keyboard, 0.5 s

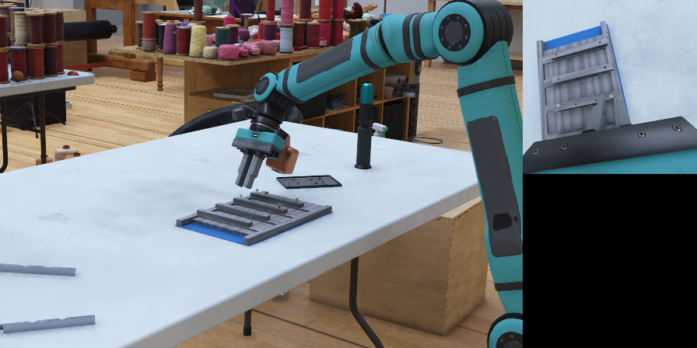R -26 510 1906, -31 86 -42, -79 1 61, 14. Base. Camera 572, 1 25 97, 100 -2 0

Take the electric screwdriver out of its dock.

> d13 r27 w15 i1 q6 l1 z4
